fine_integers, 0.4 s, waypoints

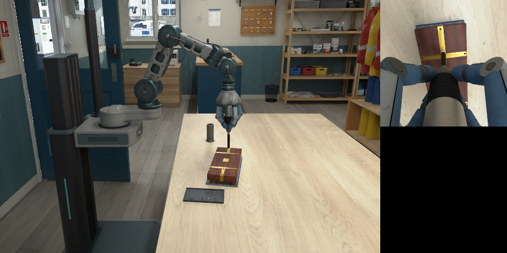R 591 -77 941, 1 -6 -100, 45 -89 6, 24, tips 0 -27 155, 28 0 156, 0 16 156, -15 0 156. Base. Camera 430 -1495 1374, -1 95 -30, 100 1 -1
59138,-7735,94105,29987,7144,-14,2435,0,-2687,15520,2788,0,15585,0,1649,15627,-1536,0,15615,0,0,0

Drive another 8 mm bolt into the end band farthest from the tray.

59059,-7745,94789,29989,7149,-14,959,0,113,14020,-1413,-1100,12786,100,-1451,13428,1770,-1000,13217,1,0,0
